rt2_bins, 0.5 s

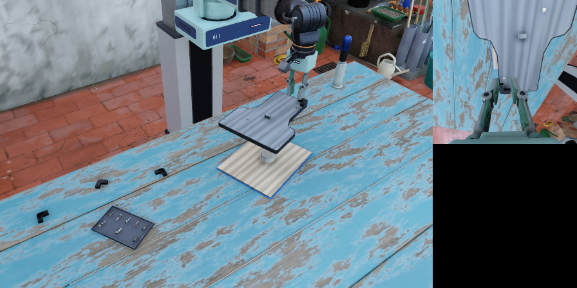R 671 -130 258, 1 -1 -100, -95 -30 -1, 23. Base. Camera 1346 -870 878, -63 43 -65, 56 83 0

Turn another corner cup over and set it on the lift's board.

0 128 128 128 128 128 128 194 128 28 128
